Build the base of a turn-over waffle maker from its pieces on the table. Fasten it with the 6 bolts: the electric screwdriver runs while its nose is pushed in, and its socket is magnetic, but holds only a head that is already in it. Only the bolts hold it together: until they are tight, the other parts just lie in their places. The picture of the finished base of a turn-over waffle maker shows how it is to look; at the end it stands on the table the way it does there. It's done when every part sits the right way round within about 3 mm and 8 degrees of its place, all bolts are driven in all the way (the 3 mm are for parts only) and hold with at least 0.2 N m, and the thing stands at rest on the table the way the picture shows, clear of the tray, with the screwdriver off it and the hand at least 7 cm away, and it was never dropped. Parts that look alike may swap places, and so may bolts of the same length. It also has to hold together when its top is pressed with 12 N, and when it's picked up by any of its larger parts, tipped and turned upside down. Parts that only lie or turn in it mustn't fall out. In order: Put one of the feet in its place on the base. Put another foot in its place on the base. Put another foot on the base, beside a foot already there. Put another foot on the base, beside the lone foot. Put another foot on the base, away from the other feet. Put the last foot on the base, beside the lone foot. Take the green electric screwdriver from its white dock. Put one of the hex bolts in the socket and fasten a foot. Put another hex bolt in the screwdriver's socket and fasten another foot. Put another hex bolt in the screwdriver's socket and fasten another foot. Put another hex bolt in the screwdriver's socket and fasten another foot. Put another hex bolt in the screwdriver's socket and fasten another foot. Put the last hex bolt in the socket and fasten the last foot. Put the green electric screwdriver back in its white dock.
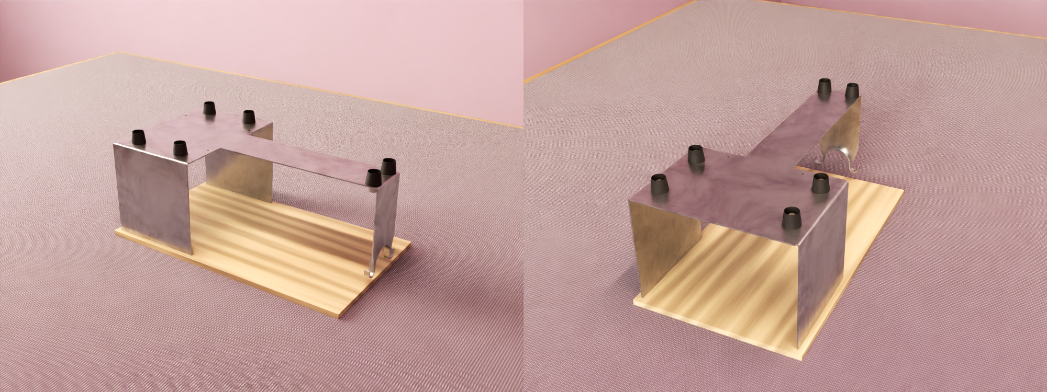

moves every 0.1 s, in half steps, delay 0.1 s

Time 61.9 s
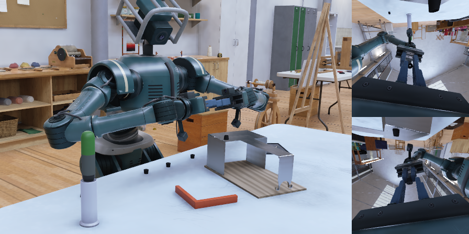C511 R528558585567503574429533562027e418571549 L530557589435495424574472439014e589570701

R463482492487492506500 L516486509506494483500
R441478493479488512500 L518480510509490471500
R421484497472484516500 L520476509512488464500
R404504504467480519500 L527474507514488456500
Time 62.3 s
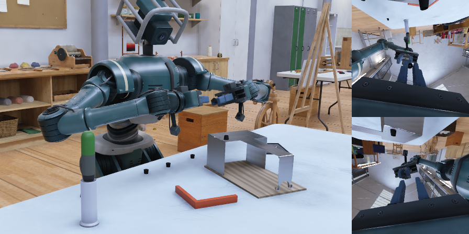C511 R521555583562514577424534555027e413565549 L533554591439506421573466441013e591558705

R396528510463478522500 L532476506518488451500e488356511
R398552511463476522500 L538478506521488450500
R403570506463474522500 L542482507521490450500
R418588501463474524500 L547492509522492451500
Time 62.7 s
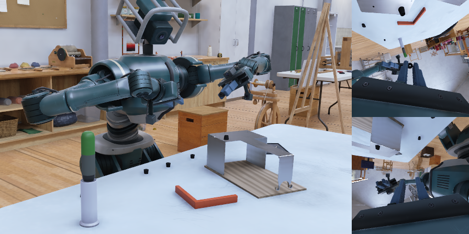C511 R502558584549539578414535537027e401554552 L538549593450531419565451442013e590529707

R432598497463474524500 L551500510522494452500
R446604499465472524500 L555508512524496453500e477446493
R455606502467472525500 L556516510526498452500
R471608499467474523500 L551522510528500452500
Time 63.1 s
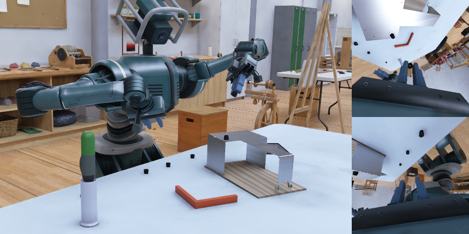C511 R485579584523568569403524508027e397552555 L550549595474561425546440435013e585516707

R480608496468474521500 L549526512529500455500
R487594496474478517500 L546532513531502456500
R489576496481484513500e524524491 L542534512533502456500
R492552498489492507500 L534538511534502459500
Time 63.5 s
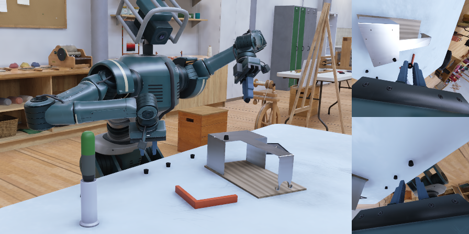C511 R480601584499584554401508486027e404560552 L561554598498581441525443421013e581508701

R498532499492496504500 L530542510536504461500e469470446
R500516500 L528546511538504462500
L522546511539504464500
L518546510540504467500
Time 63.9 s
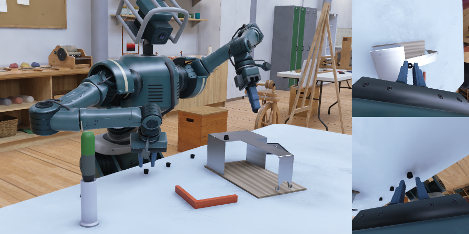C511 R480609584494587549402503481027e407563551 L568563600522591464508462408013e575502690

L513546511540504469500
L510540509534504473500
L506534506527504481500
L503526503518502489500
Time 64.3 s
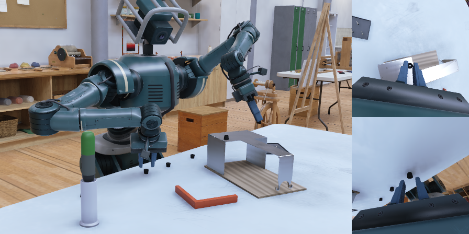C511 R480609584494587549402503482027e407563551 L571572602541590487500486401013e568501675

L501518503511500493500
hold
hold
L500500500
